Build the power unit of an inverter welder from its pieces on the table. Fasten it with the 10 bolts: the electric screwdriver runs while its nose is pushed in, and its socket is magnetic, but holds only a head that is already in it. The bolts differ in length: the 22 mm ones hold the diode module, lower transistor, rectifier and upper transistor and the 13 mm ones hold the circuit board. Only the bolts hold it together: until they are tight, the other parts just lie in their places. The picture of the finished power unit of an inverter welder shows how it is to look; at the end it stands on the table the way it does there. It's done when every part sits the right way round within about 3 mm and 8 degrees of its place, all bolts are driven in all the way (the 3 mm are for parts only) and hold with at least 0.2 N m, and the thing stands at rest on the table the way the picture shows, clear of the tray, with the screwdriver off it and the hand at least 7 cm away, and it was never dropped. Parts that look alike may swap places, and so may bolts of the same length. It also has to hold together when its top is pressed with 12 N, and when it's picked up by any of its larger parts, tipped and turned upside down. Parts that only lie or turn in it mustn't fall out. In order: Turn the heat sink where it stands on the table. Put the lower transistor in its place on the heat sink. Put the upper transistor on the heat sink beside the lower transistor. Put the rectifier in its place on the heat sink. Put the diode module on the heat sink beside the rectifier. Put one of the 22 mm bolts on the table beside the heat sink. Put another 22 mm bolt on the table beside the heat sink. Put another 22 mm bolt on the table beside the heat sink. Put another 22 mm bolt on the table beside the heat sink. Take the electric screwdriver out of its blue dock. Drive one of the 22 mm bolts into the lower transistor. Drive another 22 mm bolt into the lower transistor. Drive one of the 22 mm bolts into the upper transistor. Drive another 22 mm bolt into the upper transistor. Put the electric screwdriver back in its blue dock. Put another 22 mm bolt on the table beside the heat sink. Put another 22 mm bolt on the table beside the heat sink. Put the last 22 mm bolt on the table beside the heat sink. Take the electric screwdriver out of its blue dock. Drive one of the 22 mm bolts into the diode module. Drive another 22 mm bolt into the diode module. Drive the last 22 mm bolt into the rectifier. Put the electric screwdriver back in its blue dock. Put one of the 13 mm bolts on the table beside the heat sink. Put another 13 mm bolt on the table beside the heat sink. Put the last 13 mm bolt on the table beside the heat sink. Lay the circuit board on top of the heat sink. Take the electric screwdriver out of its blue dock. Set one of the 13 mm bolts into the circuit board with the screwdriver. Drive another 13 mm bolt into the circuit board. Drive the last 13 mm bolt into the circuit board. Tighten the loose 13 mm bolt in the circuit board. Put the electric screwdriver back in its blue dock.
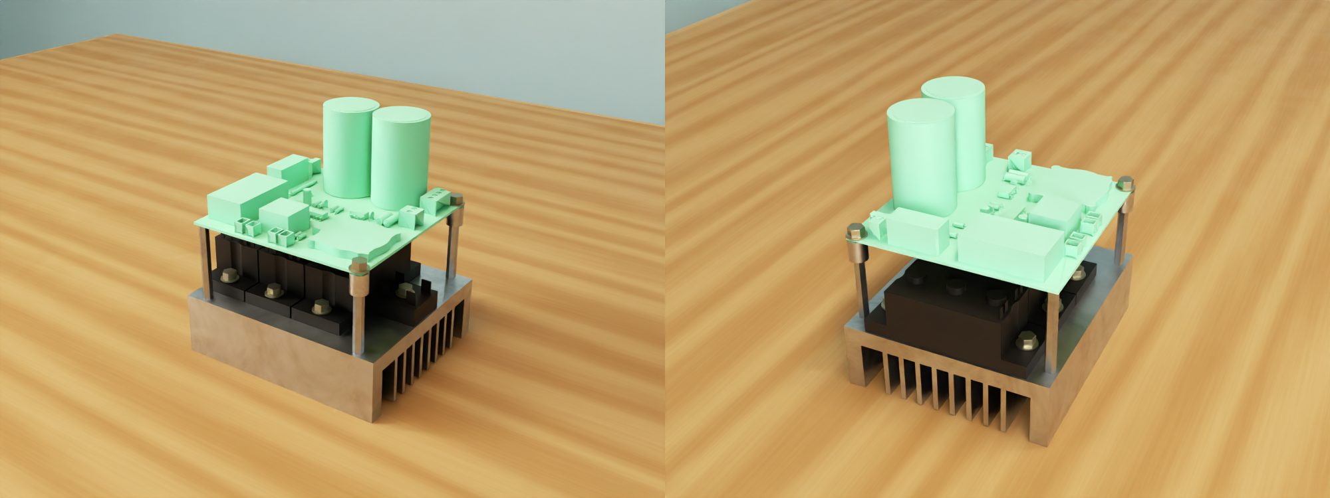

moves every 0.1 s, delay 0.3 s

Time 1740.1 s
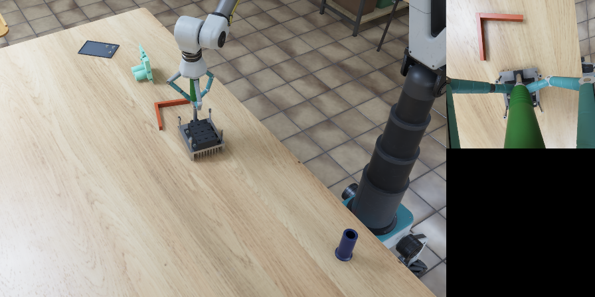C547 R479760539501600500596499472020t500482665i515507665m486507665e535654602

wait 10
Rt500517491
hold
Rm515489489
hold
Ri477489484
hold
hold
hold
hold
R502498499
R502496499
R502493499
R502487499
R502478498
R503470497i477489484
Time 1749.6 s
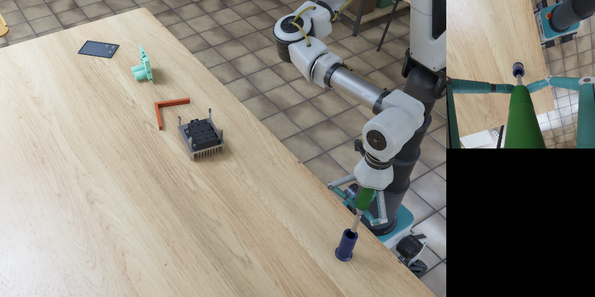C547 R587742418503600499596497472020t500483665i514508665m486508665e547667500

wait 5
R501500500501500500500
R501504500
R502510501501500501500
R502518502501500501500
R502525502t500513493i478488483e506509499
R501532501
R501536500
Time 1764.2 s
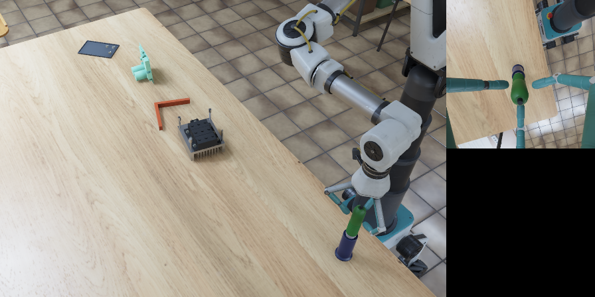C547 R587748419502600500596498471048t500470668i526515668m474515668e549669500

R501468500
R501478500
hold
hold
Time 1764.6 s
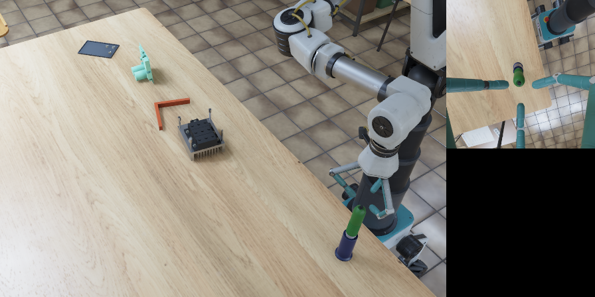C547 R587731419502600500596498471048t500470668i526515668m474515668e546661499

R502498500
hold
hold
hold
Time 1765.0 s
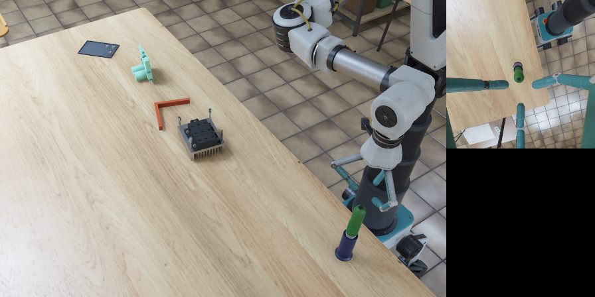C547 R587725419502600501596498471048t500470668i526515668m474515668e546658499

Rt500496504i503502504m497502504
Rt500480519i516509519m484509519
Rt500457529i537521529m464521529
Rt500447523i545525524m456525524
Rt500466511i536520510m464520510
Rt500486502i518511501m481511501
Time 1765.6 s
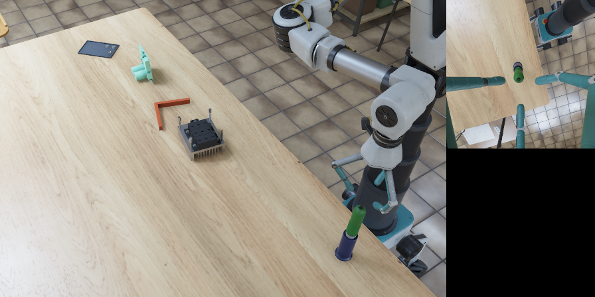C547 R587725419502600501596498471078t500454683i538522683m462522683e546658499

Rt500493500m493504500
hold
hold
hold
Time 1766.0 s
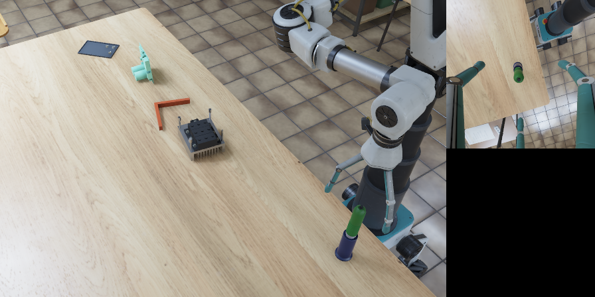C547 R587725419502600501596498471175t500409700i583548699m417548699e546658499

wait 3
R500499502500502501500
R497499504500504501500
R492499510501510501500
R487500516501516501500t500501500i500499500m501499500
R480500523501524501500
R473500529501530501500t500501500i498499501m501499500e479504532
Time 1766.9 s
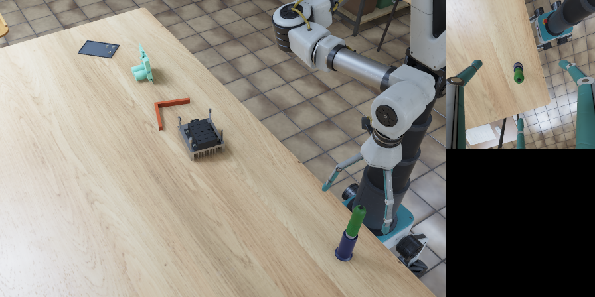C547 R586725419502600501595499470175t500404700i583548699m416548700e545658499

R468500533501535501500t500502501i496498502m503499501
R466501536501538502500t500513503i482490505m517490505
R465503538501540502500t500525505i467481506m532482507
R465504538501540502500t500533505i458476504m542476505
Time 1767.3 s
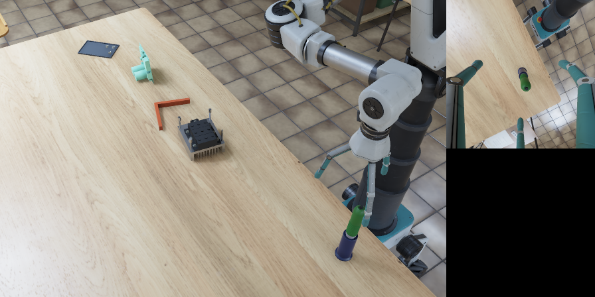C547 R580725426501600501585500448175t500405700i583547699m417547700e541660506

R464505538502540501500t500529501i464479499m537479499
R464506538502540501500t500525497i472484494m529483494
R464507539502540501500t500498494i510506494m490505493
R465507539501540502500t500502495i514508496m486508496
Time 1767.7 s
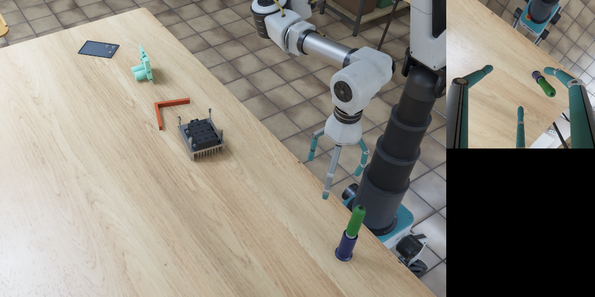C547 R568726439500600502554501416108t500432705i548528706m450529707e533662521

R465508539501540502500t500496497i518510498m482510498
R465508539501541502500t500502499i505503499m495503499e493504548
R465509539501541502500t500494500i507504500m494504500
R465508538501540502500t500499500i502501500m499501500
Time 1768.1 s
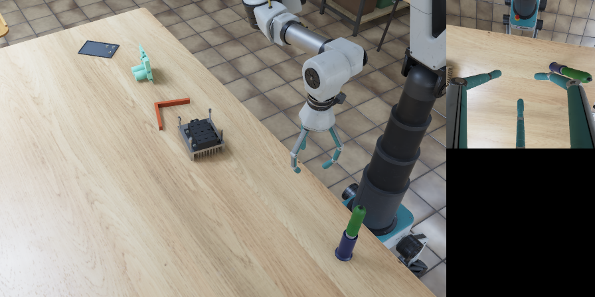C547 R556729453500600503510503401083t500447700i539523700m460523700e529665537

R465508538501540501500t500499500i502501500m499501500
R465509538501540501500t500502500i498499500m501499500
R465509539501540501500t500505500i495497500m504497500
R464509538501540502500t500507500i494497500m506497500
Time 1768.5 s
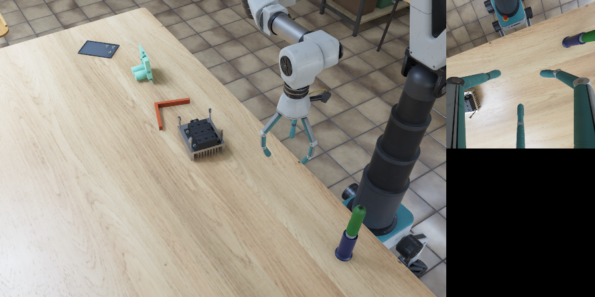C547 R544732466499600504463503407096t500445699i547527699m453527700e528667553

R464508538501540502500t500511500i491495500m509495500
R464508538501540501500t500507499i491495499m509495499e505496540
R464508538501540501500t500518497i477486496m523487496
R464508539501540501500t500527494i467481491m533481491
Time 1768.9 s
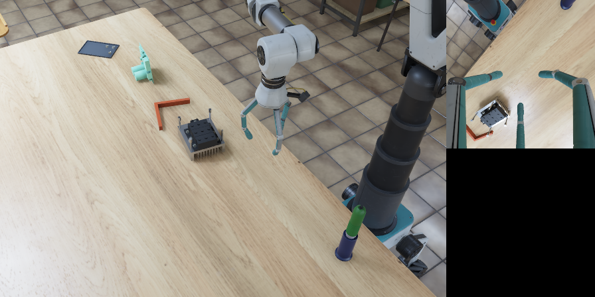C547 R533735479501600505425504434086t500451699i542525699m457525700e528668568

R464508539501540502500t500532493i464479488m536479488
R464508539500540502500t500531491i467481486m533481486
R465508538500541502500t500520495i481489493m519489493
R465508538500541501500t500512498i484493496m516494496
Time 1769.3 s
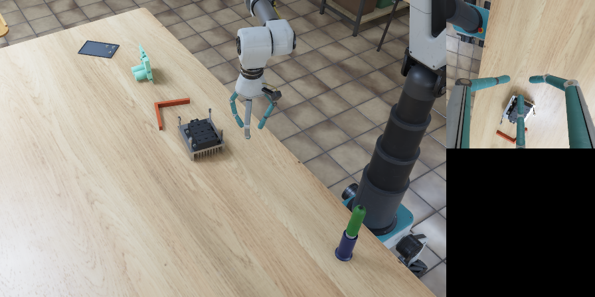C547 R521738491502600505403503475031t500474696i517510695m483510695e530667580

R465507538501540501500t500517495i477489491m523489491
R464507538501540501500t500519494i476488489m524488489
R464507538500540501500t500518494i477488489m523488489e507493523
R465508539500540501500t500517494i478489490m522489490
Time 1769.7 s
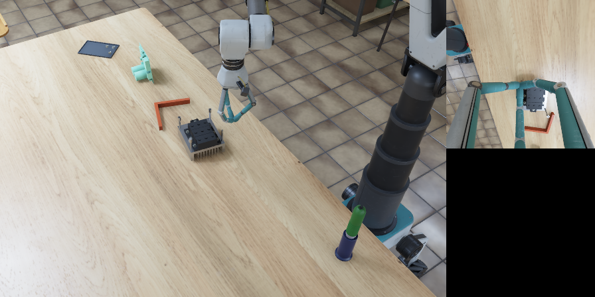C547 R508742504503600504402502522000t500493693i504500692m496500692e534667591

R465508539500540501500t500514495i481490492m519491492
R465508539500540501500t500491504i509507505m491507505
R465508539500540501500
R465508538500540502500t500493503
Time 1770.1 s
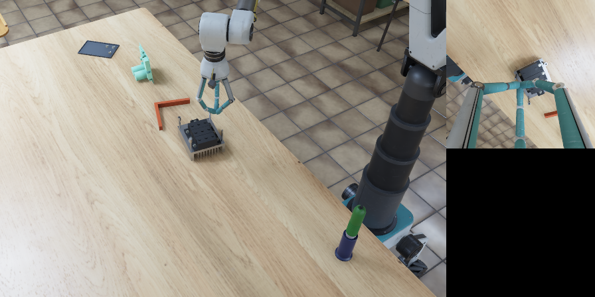C547 R496745516504600503423501563000t500494695i503501694m496501694e536665598

R466507537500540502500
R467508536501538501500i501500501
R470506531500534501500
R476505526500528501500e500498500
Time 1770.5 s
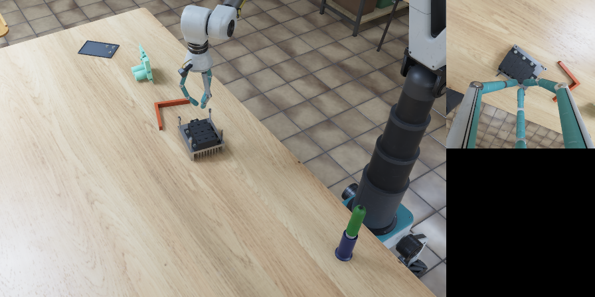C547 R483748529505600501460501592015t500486699i511507699m488507699e538664603

R483503519500521501500
R489501514501514501500
R495500507
hold
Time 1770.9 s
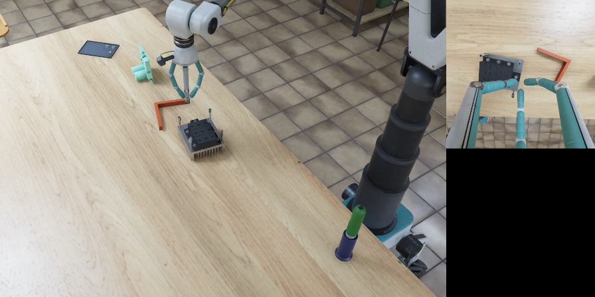C547 R472751540504600499499501600017t500485699i513507700m487508699e539664604

R500498500500501500500
hold
hold
hold
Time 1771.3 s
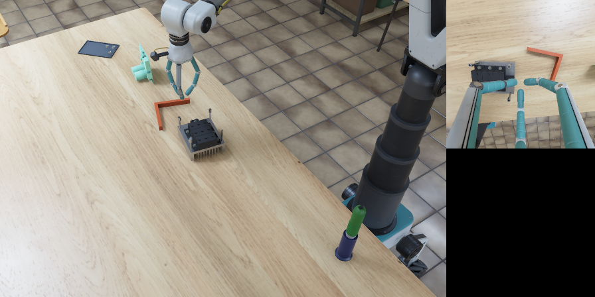C547 R469751544504600500512500599017t500485699i513507700m487508699e539664604

hold
B500497500
B500491500
B500484500
B500478500
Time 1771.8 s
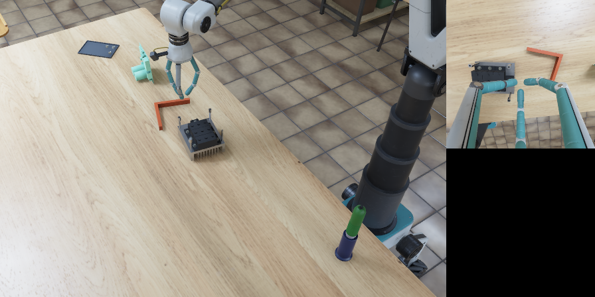C547 R469751544504600499512500599017t500485699i513507700m487508699e539664604

B500472500
B500467500
B501462500
B501458500
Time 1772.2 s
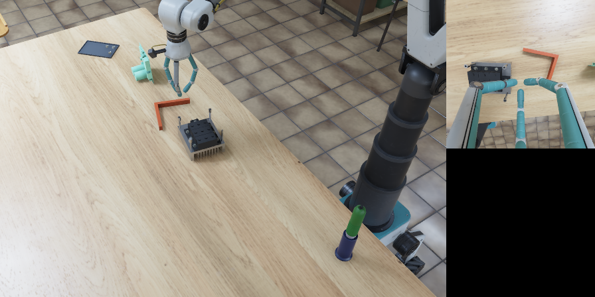C547 R466751548503600500512500599017t500485699i513507700m487508699e536664609

B500454500
B500450500
B500446500
B500442499
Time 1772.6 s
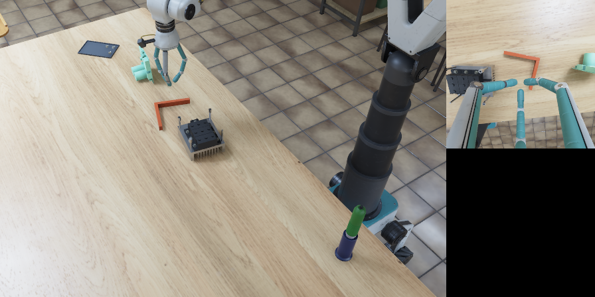C547 R456752563504600499512500599017t500485699i513507700m487508699e526664623

B500439499
B501437500
B501436500
B501436500
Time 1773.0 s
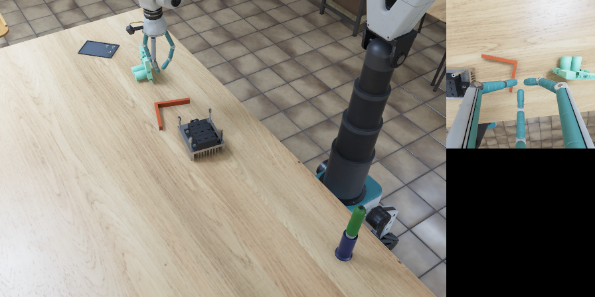C547 R444751581504600500512500599017t500485699i513507700m487508699e514664642

B500436500
B500437500
B501437500
B501438499
